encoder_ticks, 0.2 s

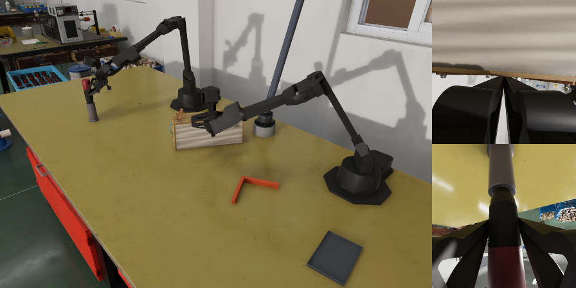R joints -14 5 114 -43 17 51, 532 -628 140, 66 -36 -65, 48 88 0, 35. L joints 49 37 80 80 68 -112, 274 -67 135, -53 -79 -31, 84 -55 -1, 0. Camera 1002 781 664, -58 -64 -50, -74 67 1
1890,2107,3349,1560,2237,2632,35,2611,2464,2962,2958,2823,777,0

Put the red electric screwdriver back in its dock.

1890,2107,3349,1559,2237,2633,25,2611,2464,2962,2958,2823,777,0
